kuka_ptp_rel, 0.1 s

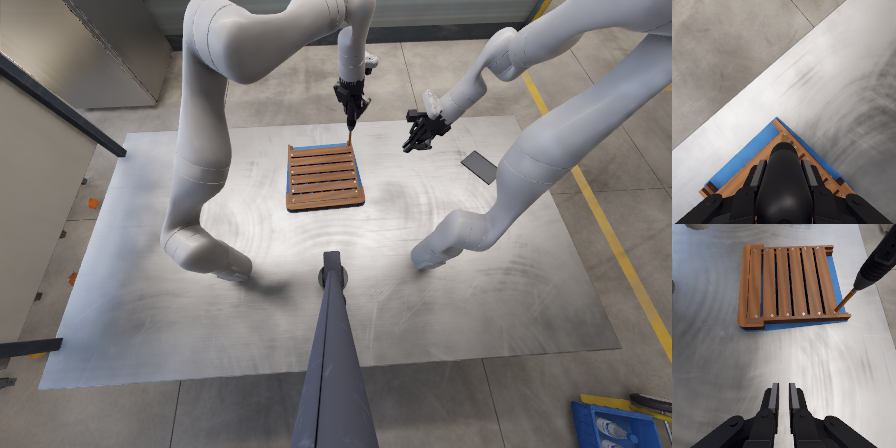R joints -17 17 -4 117 -28 56 121, 402 -283 192, 0 43 -90, 100 0 0, 10. L joints 42 45 1 56 0 72 -1, 541 -99 216, 9 -8 -99, -65 -76 0, 36. Camera -104 -3 800, 36 -2 -93, -6 -100 0

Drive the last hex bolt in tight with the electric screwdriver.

R: GRIP(9.4)
L: PTP_REL {A1 -0.01, A2 0.11, A3 -0.01, A4 0.30, A5 0.00, A6 -0.40, A7 0.00}
L: GRIP(23.5)
